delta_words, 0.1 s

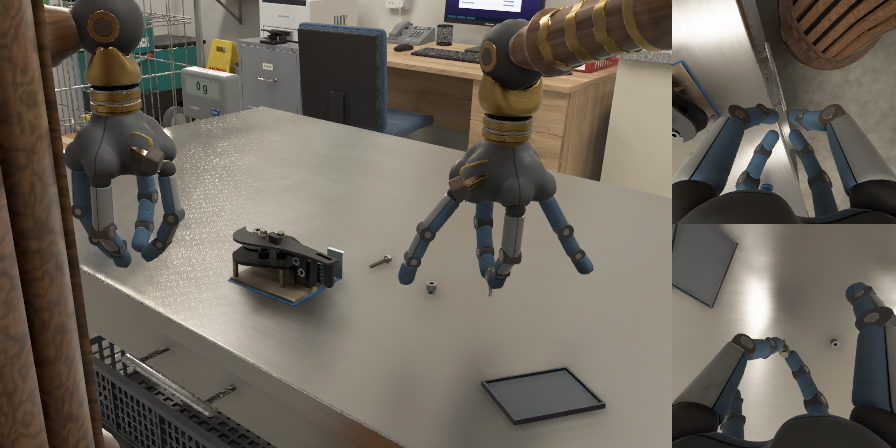R 211 412 861, 0 100 0, -11 0 99, 11, tips 0 -15 179, 115 0 177, 0 16 180, -127 0 173. L -264 380 858, 0 100 0, -18 0 -98, 29, tips 0 24 179, 24 0 179, 0 -24 179, -23 1 179. Base. Camera 488, 0 37 93, 100 -1 0

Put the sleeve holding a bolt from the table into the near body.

R left 21 up 36 away 8 ccw 4 close 11t500506496i501500500m501491495r496500498 L right 0 close 1t500500500i500500500m500500500r500500500
